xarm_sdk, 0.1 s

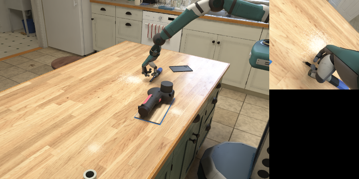R 657 211 43, -41 4 -91, 91 6 -41, 4, tips 18 33 106, 18 61 107, 7 44 74. Base. Camera 78 1395 653, 45 -76 -47, -85 -52 4
arm.set_servo_cartesian([657.4, 210.8, 42.9, -155.8, -3.5, 92.1])
arm.set_gripper_position(35)
arm.move_thumb(17.6, 33.4, 106.2)
arm.move_index(18.2, 60.9, 107.5)
arm.move_middle(6.6, 43.8, 73.8)
base.move(0.0, 0.0, 0.0)

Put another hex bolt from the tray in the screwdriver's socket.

arm.set_servo_cartesian([665.3, 164.1, 60.2, -163.8, -3.5, 93.9])
arm.set_gripper_position(37)
arm.move_thumb(17.7, 33.5, 106.2)
arm.move_index(18.2, 60.8, 107.4)
arm.move_middle(6.6, 43.7, 73.8)
